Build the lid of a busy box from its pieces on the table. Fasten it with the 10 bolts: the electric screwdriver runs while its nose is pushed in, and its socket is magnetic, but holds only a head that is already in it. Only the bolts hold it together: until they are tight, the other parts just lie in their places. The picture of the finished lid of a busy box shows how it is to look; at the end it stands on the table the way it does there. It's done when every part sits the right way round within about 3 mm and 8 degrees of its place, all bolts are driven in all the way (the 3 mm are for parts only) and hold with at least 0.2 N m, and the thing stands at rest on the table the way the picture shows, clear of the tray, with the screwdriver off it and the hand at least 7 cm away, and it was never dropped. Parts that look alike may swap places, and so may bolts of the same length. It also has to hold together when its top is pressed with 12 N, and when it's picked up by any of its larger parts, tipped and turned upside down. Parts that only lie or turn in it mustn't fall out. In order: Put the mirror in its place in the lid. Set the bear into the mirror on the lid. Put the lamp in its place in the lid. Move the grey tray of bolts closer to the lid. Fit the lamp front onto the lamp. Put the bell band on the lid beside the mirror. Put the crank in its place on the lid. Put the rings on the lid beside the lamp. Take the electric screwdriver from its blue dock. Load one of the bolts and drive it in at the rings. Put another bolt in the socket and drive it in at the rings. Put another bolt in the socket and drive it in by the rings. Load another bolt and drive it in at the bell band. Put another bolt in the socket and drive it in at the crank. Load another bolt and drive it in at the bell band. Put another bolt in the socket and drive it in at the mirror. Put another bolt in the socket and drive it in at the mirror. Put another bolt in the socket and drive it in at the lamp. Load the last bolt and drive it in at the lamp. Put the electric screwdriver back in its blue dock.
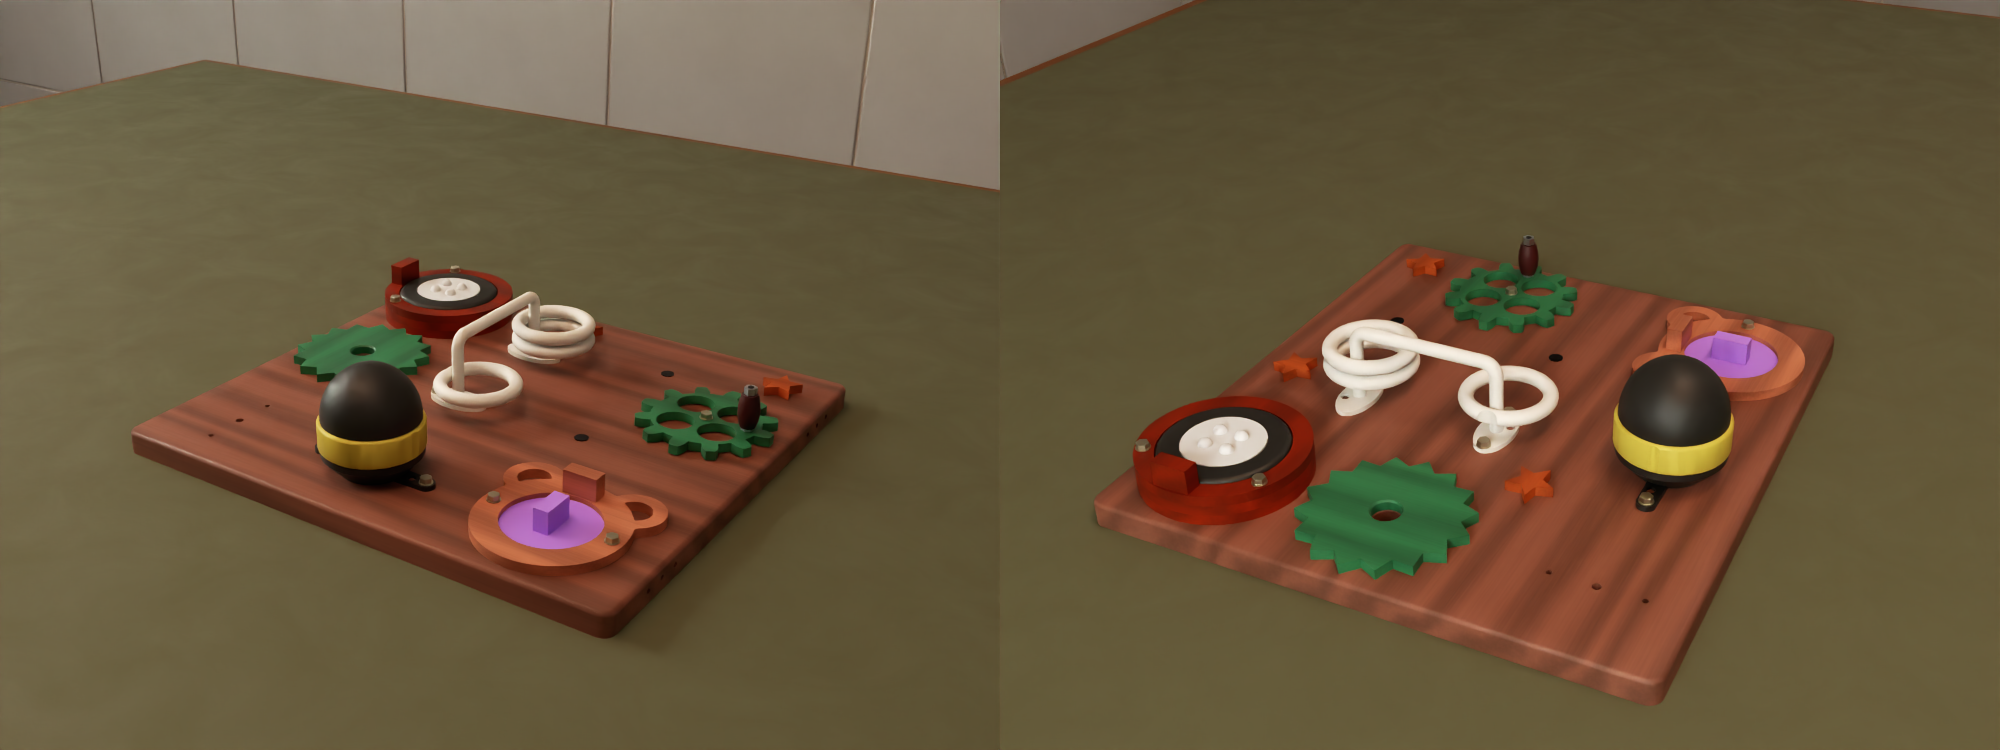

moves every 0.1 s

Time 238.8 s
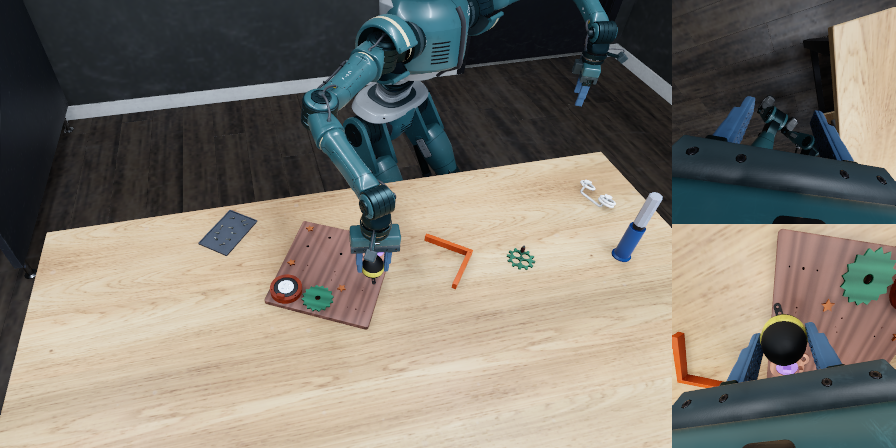C546 R522742442503600504400503498052e489674513 L692730611501600503470503405070e684658683

B510516499
B509514499
B507511500
B505508500
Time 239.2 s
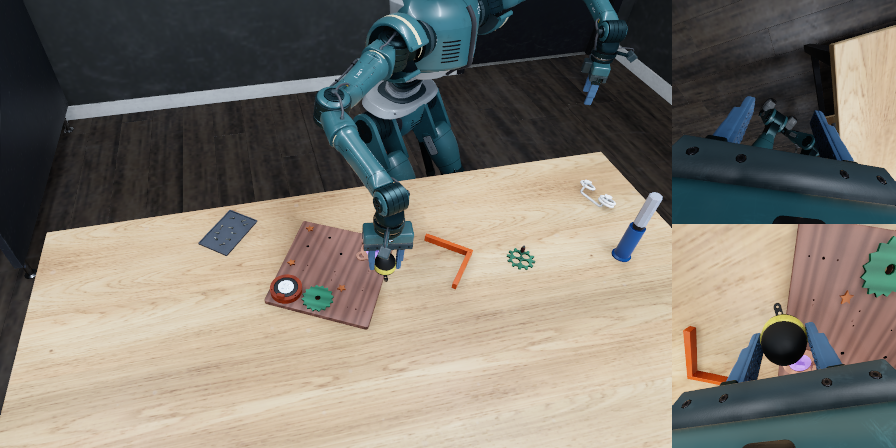C546 R529742444503600504400503498052e496674515 L699730612501600503470503405070e691658685

B504506500
B503504500
hold
hold
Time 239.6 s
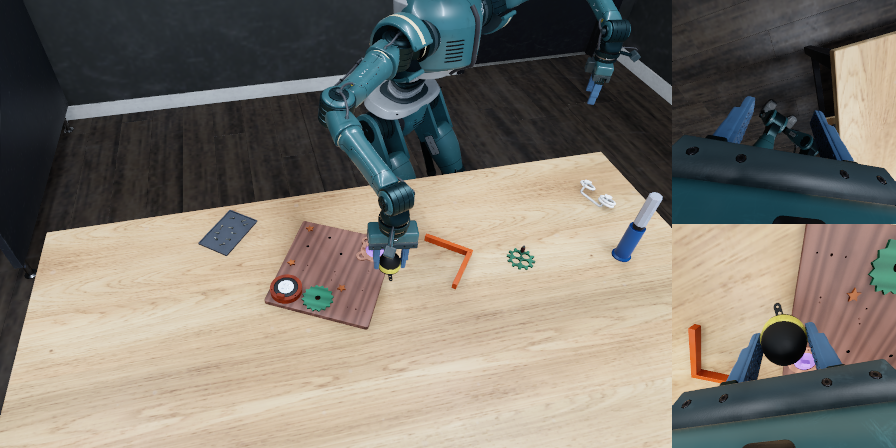C546 R531742444503600504400503498052e499674515 L702730613501600503470503405070e694658685

hold
hold
hold
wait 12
R500500500500498500500
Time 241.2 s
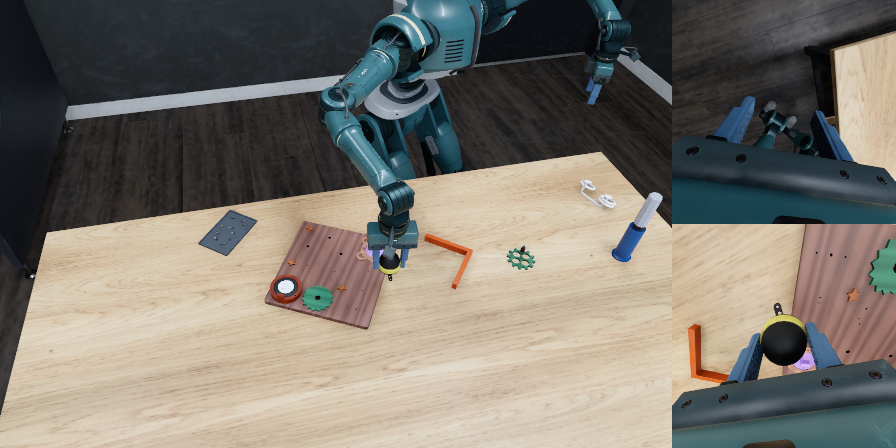C546 R531742444503600504400503498052e498674515 L701729613501600503470503405070e694658685

R499500500500495500500
R498500501500490500500
R496501501500484500500
R495501501500478500500
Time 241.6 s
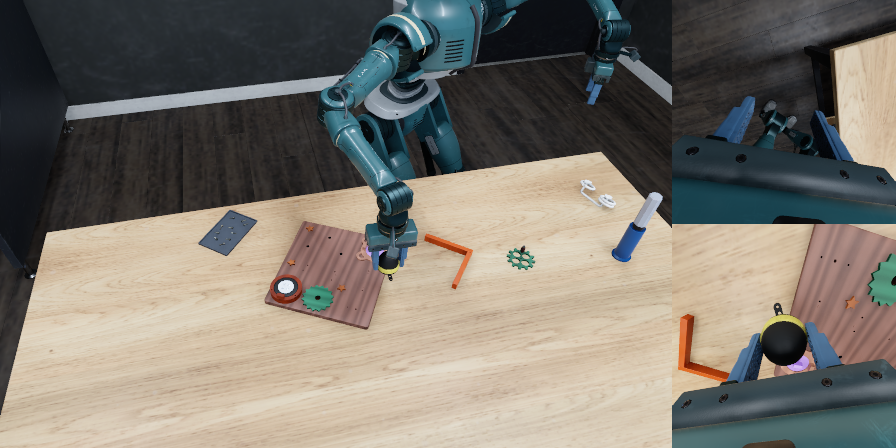C546 R531742445503600504402503483052e498674515 L701729613501600503470503405070e694658685

R495501501500473500500
R494502501500470500500
R494502500500470500500
R493501500500470500500
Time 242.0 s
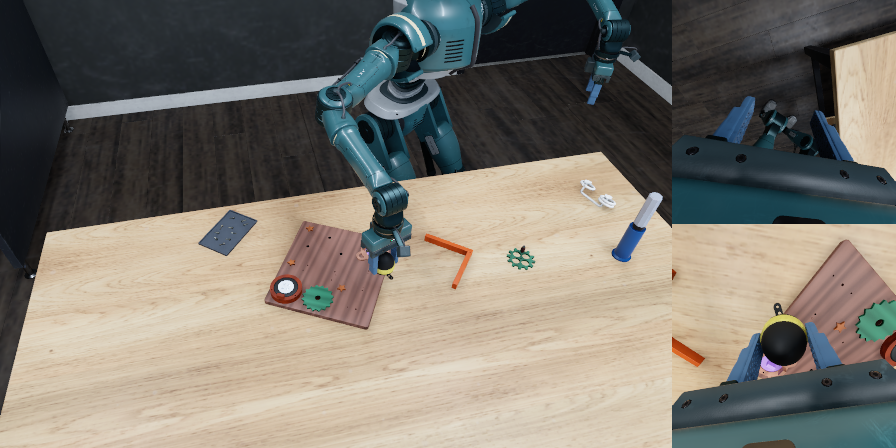C546 R529743446501600505418503443052e497674516 L701729613501600503470503405070e694658685

R493501501500469500500
R493502501500469500500
R494502501500469500500
R494502501500470500500
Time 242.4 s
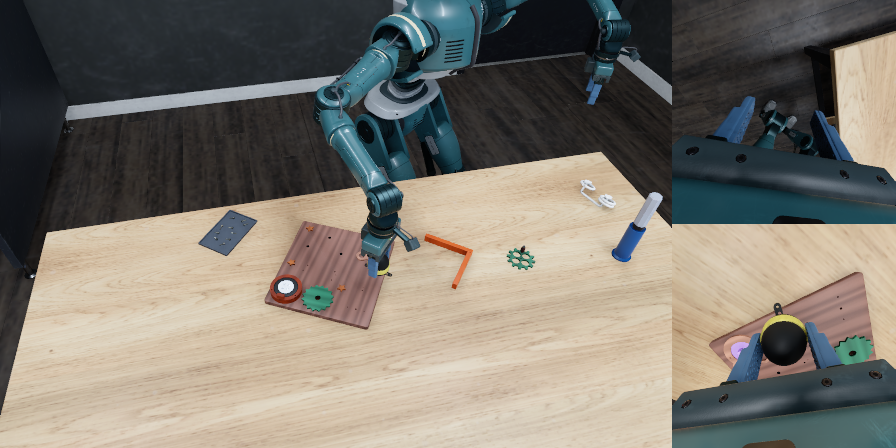C546 R527744449498600505453503412052e495674517 L701729613501600503470503405070e694658685

R494501501500470500500
R494501501500469500500
R494501501500469500500
R494502501500470500500
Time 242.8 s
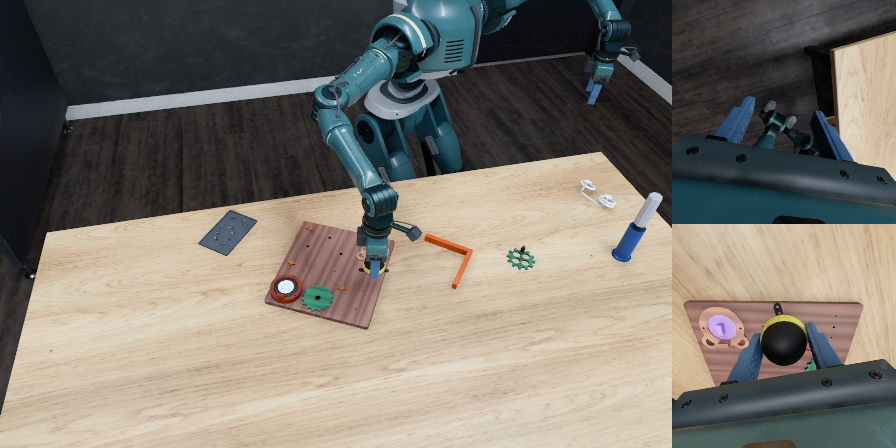C546 R524744451496600503497503400052e494674518 L701729613501600503470503405070e694658685

R494502501500470500500
R494502500500469500500
R494502500500469500500
R494502501500469500500
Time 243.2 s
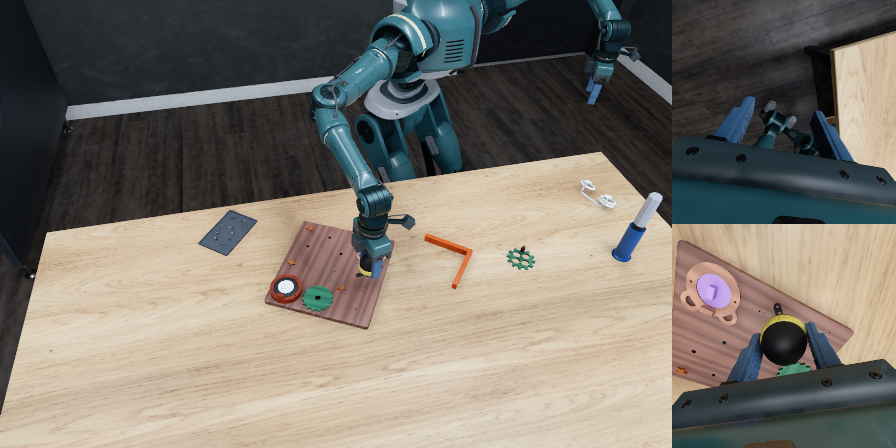C546 R521745452495600502537503407052e493674519 L701729613501600503470503405070e694658685

R494502501500469500500
R494501501500469500500
R493501501500470500500
R494503501500471500500
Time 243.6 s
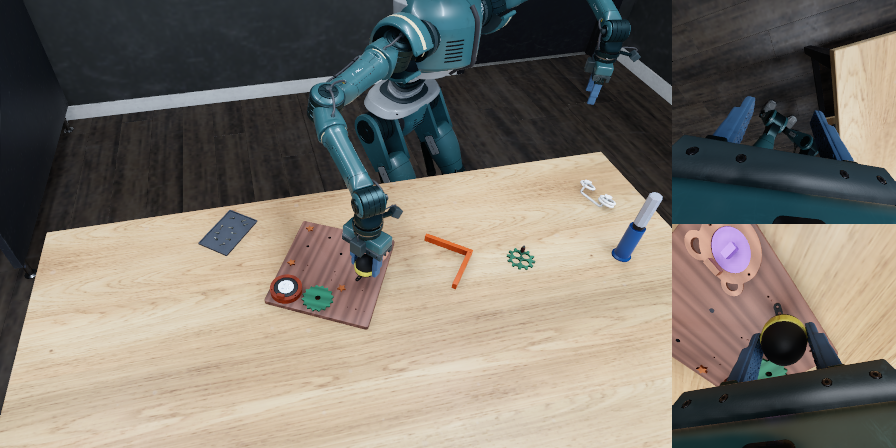C546 R516746454495600499578503438052e492674520 L701729613501600503470503405070e694658685

R495507501500474500500
R496510501500479500500
R497513500500486500500
R499514500500492500500
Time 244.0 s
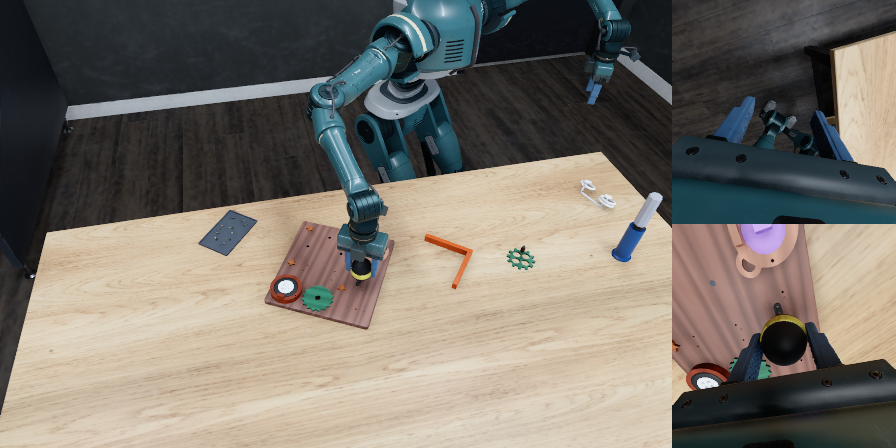C546 R513751454496600498594503465052e492674520 L701729613501600503470503405070e694658685

R500512500
R500507500
R500502500500500500500
hold
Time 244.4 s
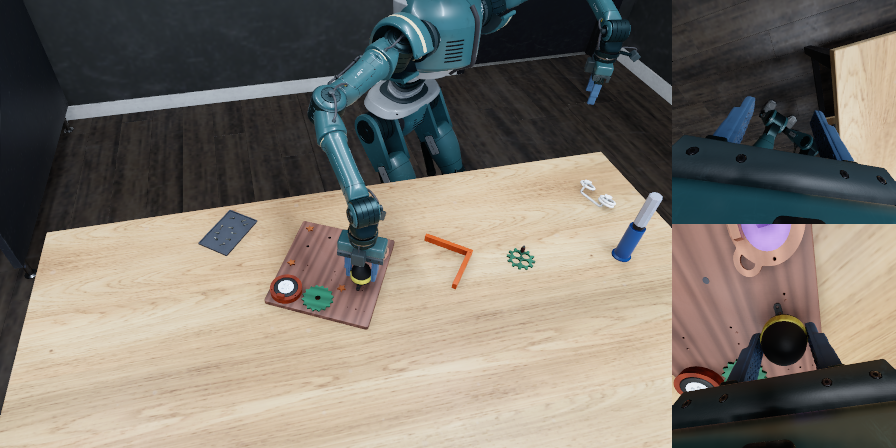C546 R513754454496600497595503468052e493675519 L701729613501600503470503405070e694658685

hold
hold
hold
R500500500
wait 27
R502499501
R503500502
R505500502
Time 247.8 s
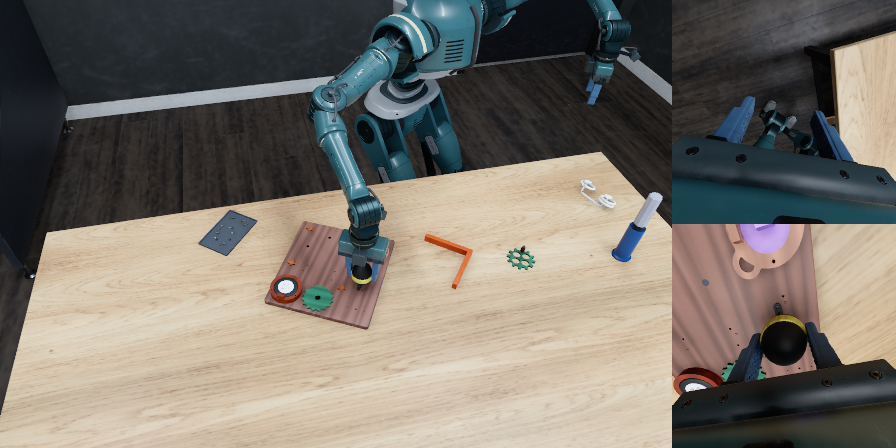C546 R513754454496600497595503468052e493675519 L701729613501600503470503405070e694658685

R505502502500501500500
R505503502
R504505502
R503505502
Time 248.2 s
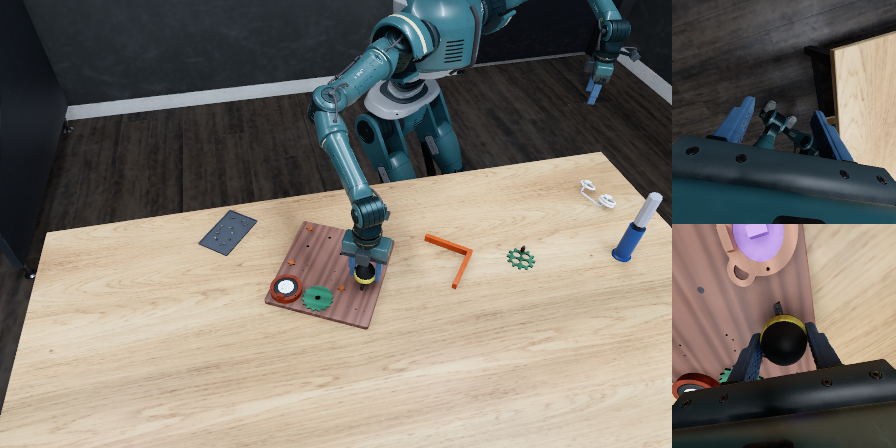C546 R515756455496600498594503467052e493675519 L701729613501600503470503405070e694658685

R501505501
R500504500
R500502500
R500501500499500500500
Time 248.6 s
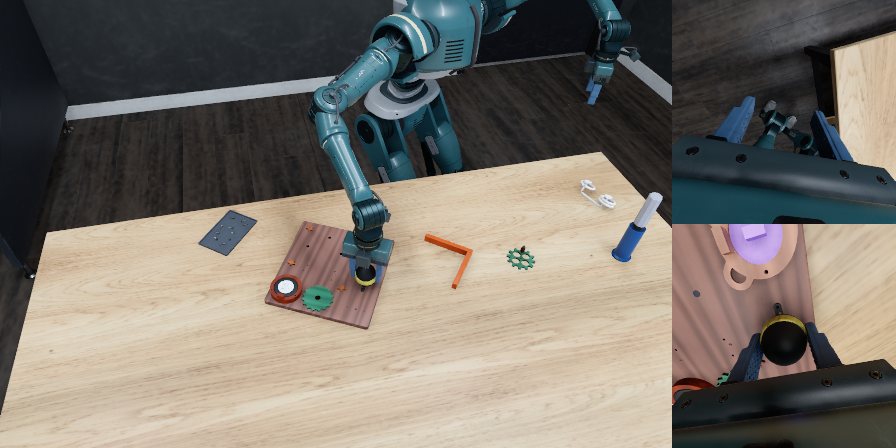C546 R516757456496600498594503467052e493676519 L701729613501600503470503405070e694658685

hold
hold
hold
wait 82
R500501500500500500514
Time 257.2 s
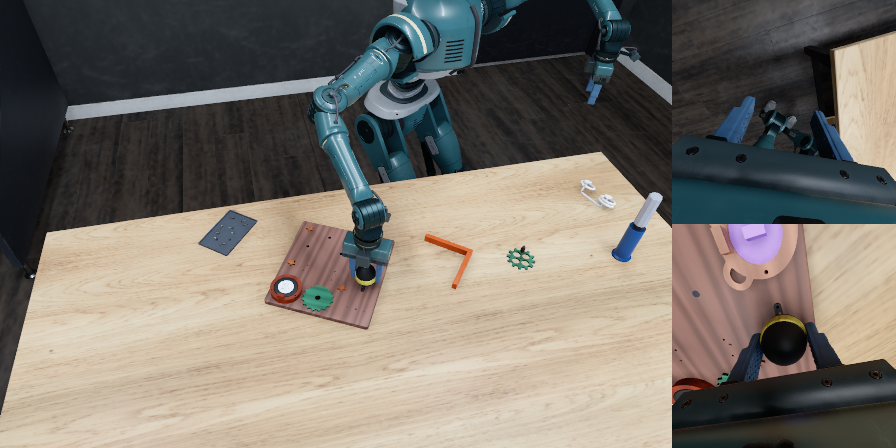C546 R516757456496600497594503467052e493676519 L701729613501600503470503405070e694658685

R500501500500500500511
hold
hold
R500499500
R500496500
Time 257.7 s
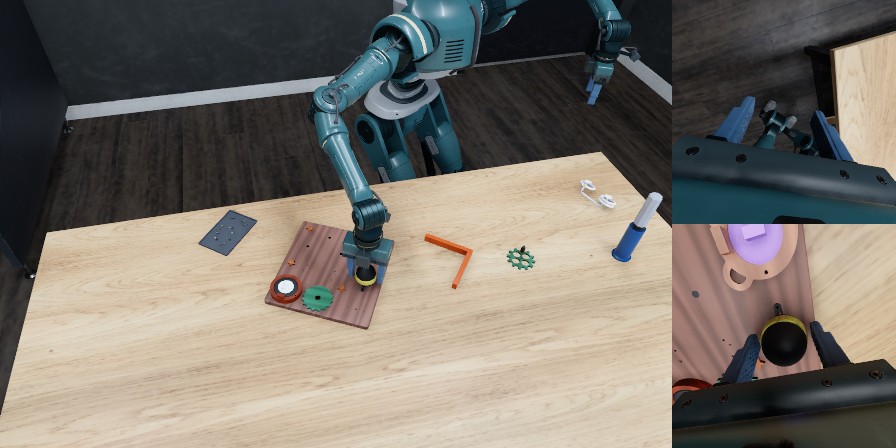C546 R516758456496600497594503467063e493676519 L701729613501600503470503405070e694658685

R501493500
R501487500
R500481500
R500474501500501500500
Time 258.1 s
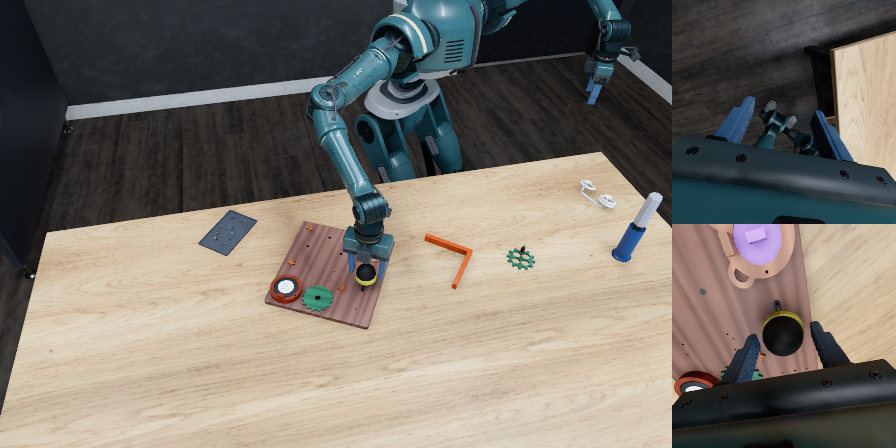C546 R516752456496600497594503467063e492674520 L701729613501600503470503405070e694658685

R504471502500502500468
R514475504500504500500
R525480506500507500500
R537489509501511500500
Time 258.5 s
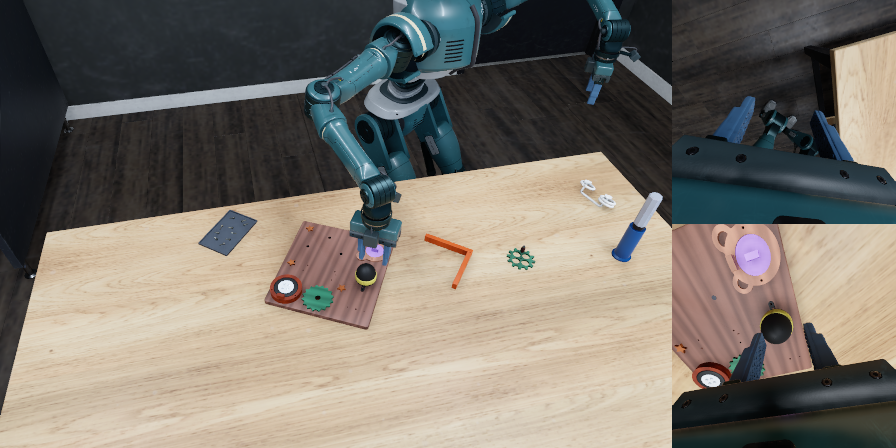C546 R522741457496600497592502461043e490673521 L701729613501600503470503405070e694658685

R546495511501513500500
R551499513501515500500
R551500514500515500500
R551500514500515500500
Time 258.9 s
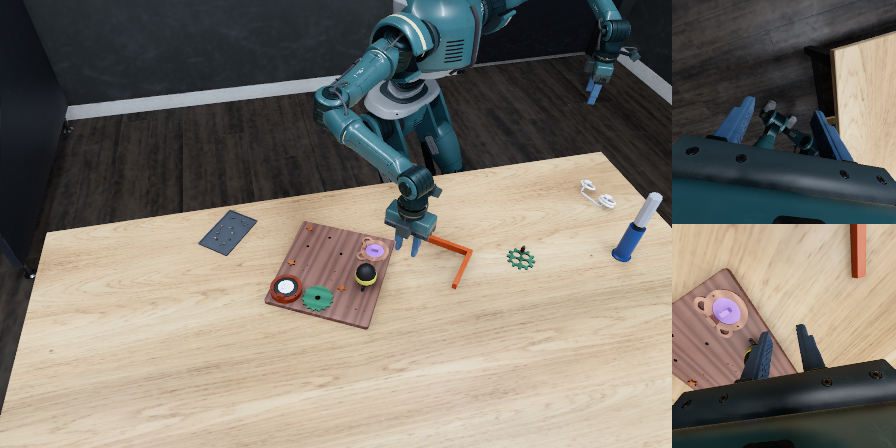C546 R544740463495600498582503442031e496675517 L701729613501600503470503405070e694658685

R552499514500515500500
R554499513500516499500e527504485
R553500512500515499500
R553501512500515500500
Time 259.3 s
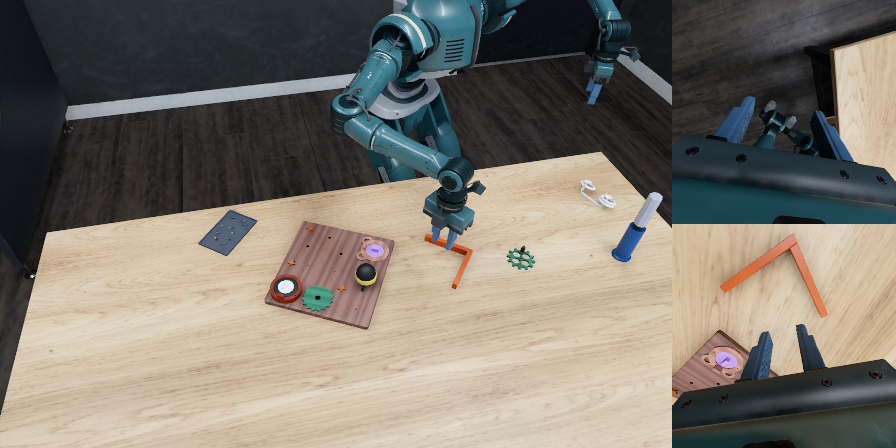C546 R568739468495600499567503425031e507677511 L701729613501600503470503405070e694657685

R553501513501516500500
R553500513501516500500
R552501512500515500500
R552501513500515500500
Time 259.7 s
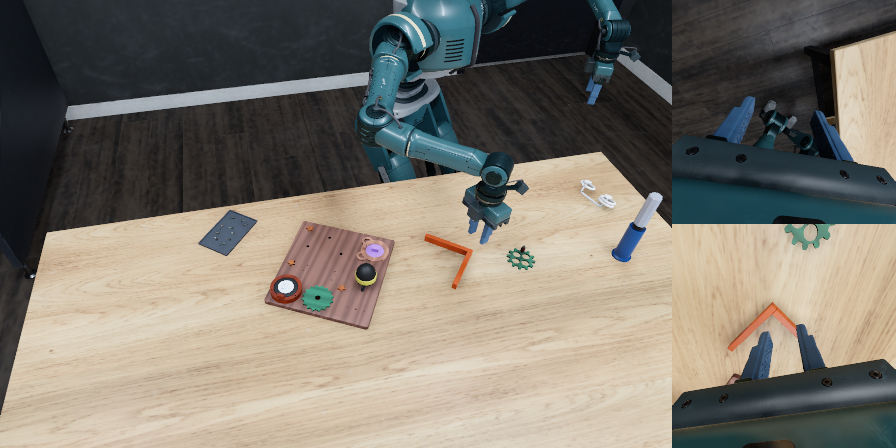C546 R592740473495600501547504412031e524680506 L701729613501600503470503405070e694657685

R552501514500515500500e541501494
R552501513500515499500 Le500501500
R550501512499514499500e543503500
R541507510499512500500
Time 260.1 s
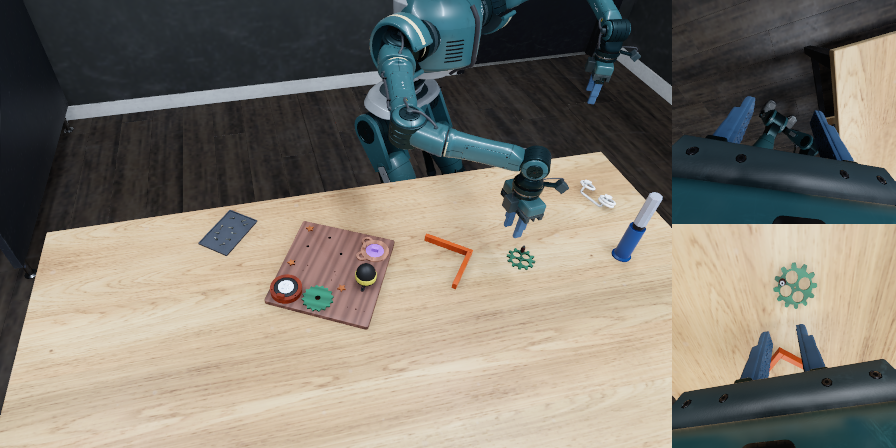C546 R615740478496600502527503404031e543680504 L701729613501600503470503405070e694657685

R529516508500509500500
R517520504500505500500
R507522502500502500500
R502518501
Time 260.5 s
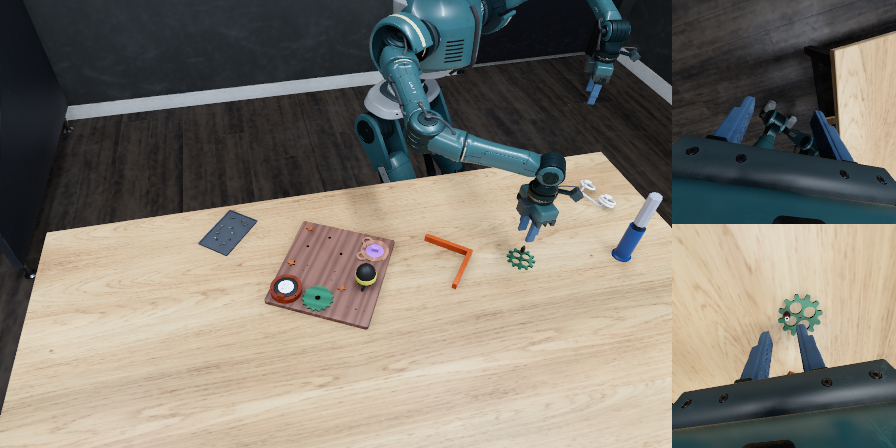C546 R624748480495600503517504402031e552685506 L701729613501600503470503405070e694658685

R499512500
hold
hold
R500500499
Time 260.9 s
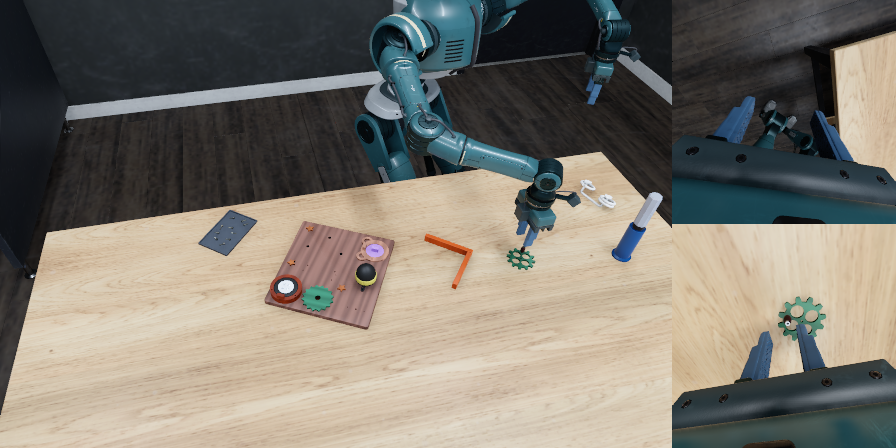C546 R624751480496600503518504402031e552686506 L701729613501600503470503405070e694658685

hold
hold
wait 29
R501501500
R502503500
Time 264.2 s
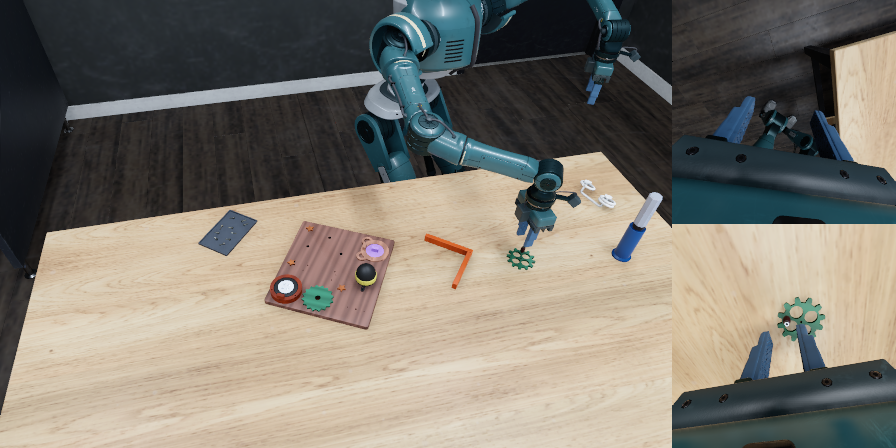C546 R624752480496600503518504402031e552686506 L701729613501600503470503405070e694658685

R502508499500501500500
R502514498
R502518498
R501519498
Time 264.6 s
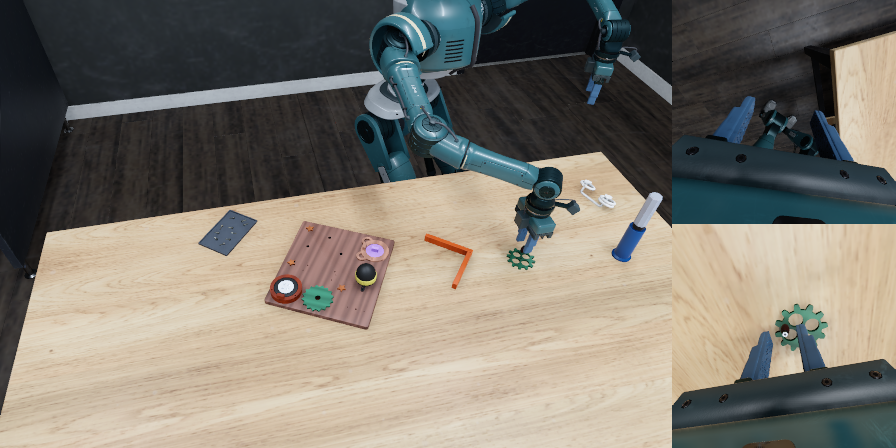C546 R625758479495600503517504401031e554688507 L701729613501600503470503405070e694658685

R501516499
R500510500
R500505500
hold
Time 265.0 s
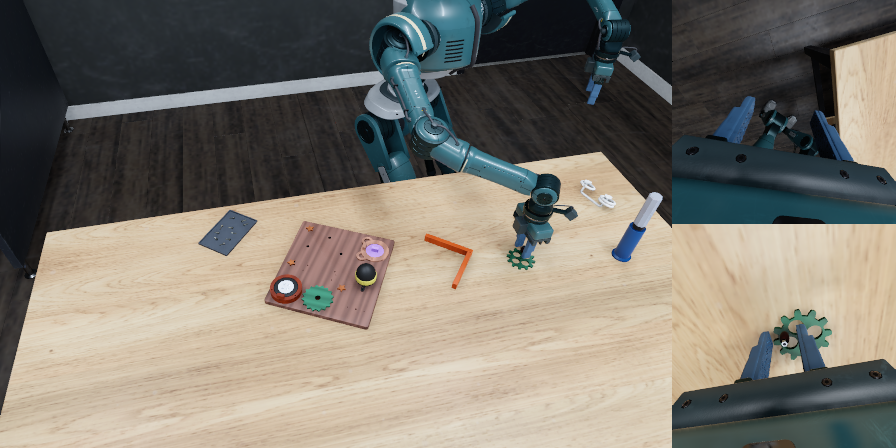C546 R625762479496600503517504401031e555691508 L701729613501600503470503405070e694658685

hold
R500500500500500499469
hold
hold
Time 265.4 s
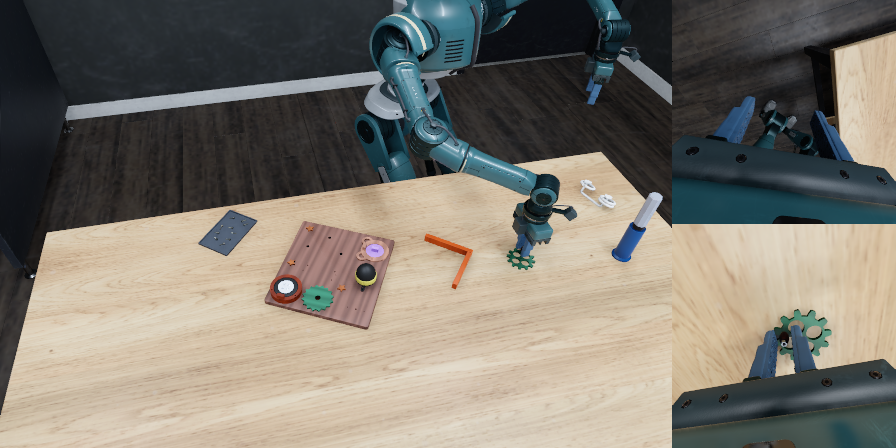C546 R625762479496600503517503401014e555691508 L701729613501600503470503405070e694658685

hold
hold
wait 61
R500499500
R500495500
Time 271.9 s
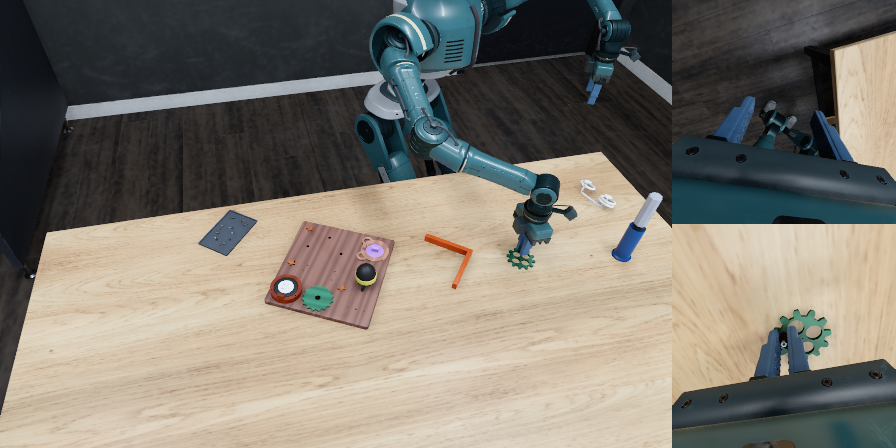C546 R625762479496600503517504402010e555691508 L701729613501600503470503405070e694658685

R501489500
R501479500
R500472500
R500474500
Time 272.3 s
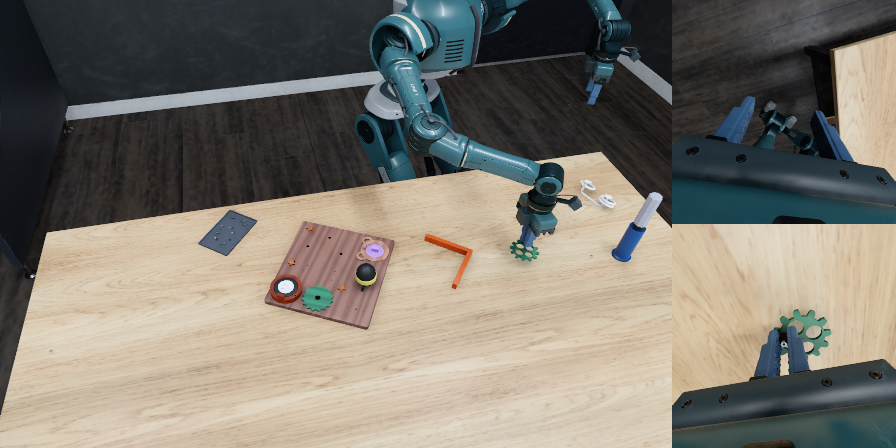C546 R625752479497600503517503402010e553687506 L701729613501600503470503405070e694658685

R500482501
R500490501
hold
hold
hold
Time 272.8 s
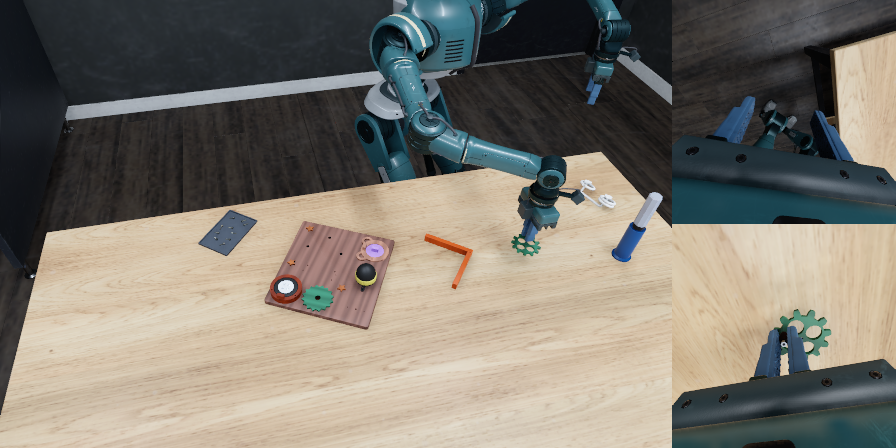C546 R625748479496600503517504401010e553685506 L701729613501600503470503405070e694658685

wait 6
B500500499
B499498491
B498494476
R499500499 B496489459
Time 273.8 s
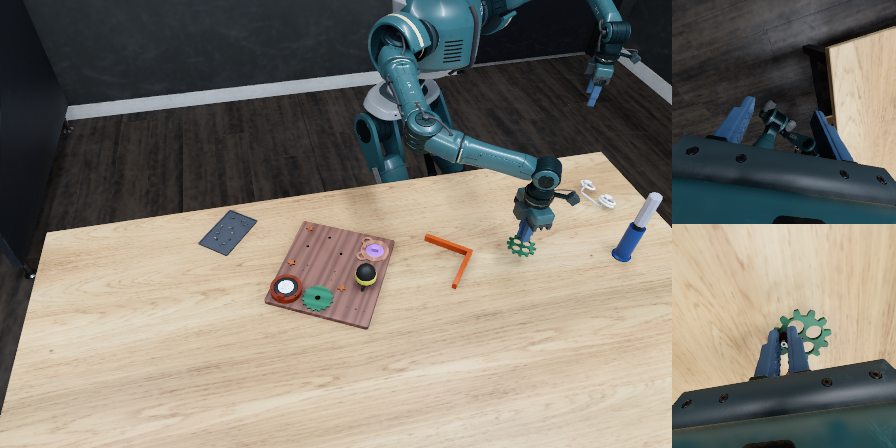C546 R620748477496600503514503401010e548685506 L700730608501600502467503406070e694658681

B495486446
B494484437
B494484433
B494484435
